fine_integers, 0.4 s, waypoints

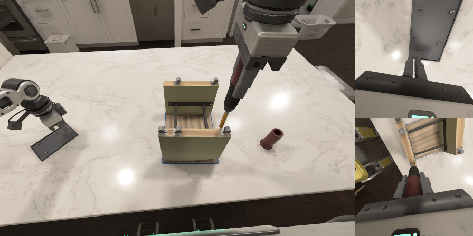R 336 -141 1109, 0 0 -100, 99 -14 0, 30. L 465 410 804, -1 -4 -100, 75 66 -4, 6. Base. Head -4 53. Camera 114 -5 1306, 60 -4 -80, -7 -100 0
33650,-14085,110895,23730,20567,-2,2994,46513,41010,80421,12944,28546,-650,642,0,0,0,-689,9234

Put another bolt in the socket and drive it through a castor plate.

33650,-14085,110695,23662,20565,12,1994,46954,41581,79021,13660,28241,-44,859,5,5,-6,-689,9222
